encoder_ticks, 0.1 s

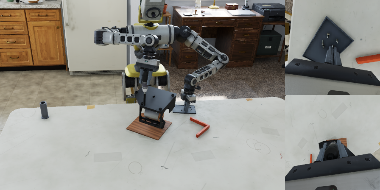R joints 108 22 -94 80 -94 95 -91, 546 -119 337, 28 -18 -94, -53 -85 0, 30. L joints 42 53 -73 117 -125 80 165, 333 197 15, 1 -3 -100, 97 23 0, 2. Torso joints 422. Base. Camera 1886 -377 1037, -85 16 -49, 17 99 3
3276,2300,975,2961,983,3128,1009,30,2524,2649,1213,3375,629,2962,3925,2,422,0,0,2048

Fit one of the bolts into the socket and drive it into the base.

3275,2294,972,2952,978,3126,1006,0,2524,2648,1213,3375,629,2962,3925,0,422,0,0,2048
